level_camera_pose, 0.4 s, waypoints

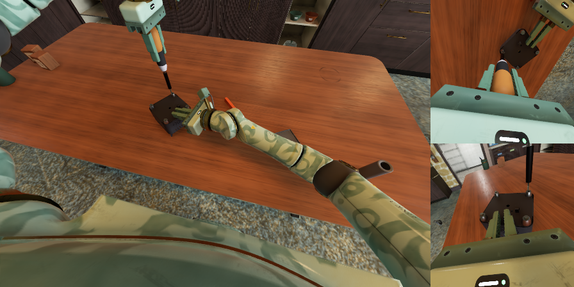R -134 387 346, -86 27 44, 45 -1 89, 10. L -169 238 448, 0 100 0, -25 0 -97, 34. Base. Head 14 60. Camera 481, 0 87 50, 100 0 0
R466597337414527544545499589010 L458559362500600500475500403034 B500500500 E500500

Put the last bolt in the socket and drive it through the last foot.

L458559362500600500475500403000
